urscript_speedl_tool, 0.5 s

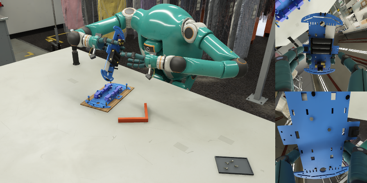R -89 380 1139, 94 7 -32, 20 64 74, 73, tips 0 -47 145, 12 43 145, -12 43 145. L -50 421 1091, -95 0 31, -24 -64 -73, 91, tips 0 55 145, 12 -53 147, -12 -53 147. Base. Camera 651, 0 48 88, 100 0 0

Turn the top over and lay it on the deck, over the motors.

speedl(in_tool([0.000, 0.000, 0.000, 0.00, 0.00, 0.00]), a=5) # right
rq_move(139) # right
set_thumb([0.000, 0.000, 0.000]) # right
set_index([0.000, 0.000, 0.000]) # right
set_middle([0.000, 0.000, 0.000]) # right
speedl(in_tool([0.002, 0.001, 0.024, 0.04, -0.06, 0.01]), a=5) # left
rq_move(70) # left
set_thumb([0.000, 0.000, 0.000]) # left
set_index([0.000, 0.000, 0.000]) # left
set_middle([0.000, 0.000, 0.000]) # left
set_base([0.000, 0.000, 0.000])
